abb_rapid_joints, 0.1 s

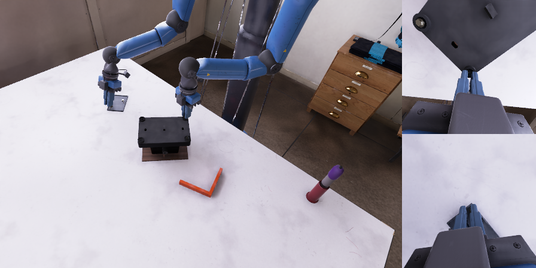R joints 21 9 69 12 -61 -36, 525 -343 44, 34 6 -94, 18 -98 0, 9. L joints -34 0 97 0 -97 31, 378 16 123, 1 0 -100, -6 -100 0, 8. Torso joints 804. Base. Camera 935 494 835, -54 -38 -75, -65 75 9
T_ROB_R: MoveAbsJ [20.9,9.1,68.9,11.8,-61.2,-35.6], vmax, fine, tool0;
T_ROB_R: g_MoveTo 9.1;
T_ROB_L: MoveAbsJ [-33.8,0.1,96.7,-0.1,-96.5,30.6], vmax, fine, tool0;
T_ROB_L: g_MoveTo 7.5;
Set_torso [803.9];
Set_base [0.0,0.0,0.0];

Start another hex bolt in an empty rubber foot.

T_ROB_R: MoveAbsJ [20.9,9.2,68.7,11.8,-61.1,-35.6], vmax, fine, tool0;
T_ROB_R: g_MoveTo 9.6;
T_ROB_L: MoveAbsJ [-33.2,0.0,96.5,0.2,-96.1,3.7], vmax, fine, tool0;
T_ROB_L: g_MoveTo 0.0;
Set_base [0.0,-0.1,0.0];
